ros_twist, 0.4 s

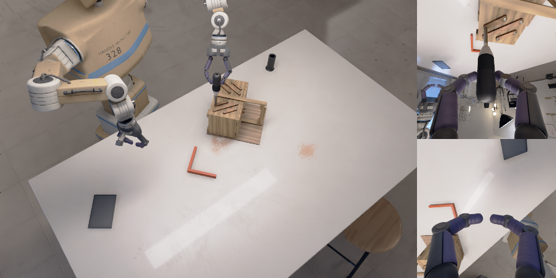R 387 -322 1009, 0 0 -100, -98 -20 0, 11, tips 0 -14 130, 0 13 130. L 521 72 1082, 28 -54 -80, 87 48 -2, 28, tips 0 22 145, 0 -23 146. Base. Camera 996 -780 2135, -28 47 -84, 85 52 0

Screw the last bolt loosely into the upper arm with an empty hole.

right_twist: {linear: {x: 0.000, y: 0.000, z: 0.000}, angular: {x: 0.00, y: 0.00, z: 0.00}}
right_gripper: {position: 0.011}
right_thumb: {thumb_x: 0.000, thumb_y: 0.000, thumb_z: 0.000}
right_index: {index_x: 0.000, index_y: 0.000, index_z: 0.000}
left_twist: {linear: {x: 0.000, y: 0.001, z: 0.029}, angular: {x: 0.00, y: 0.00, z: 0.00}}
left_gripper: {position: 0.013}
left_thumb: {thumb_x: 0.000, thumb_y: 0.000, thumb_z: 0.000}
left_index: {index_x: 0.000, index_y: 0.000, index_z: 0.000}
cmd_vel: {linear: {x: 0.000, y: 0.000}, angular: {z: 0.000}}
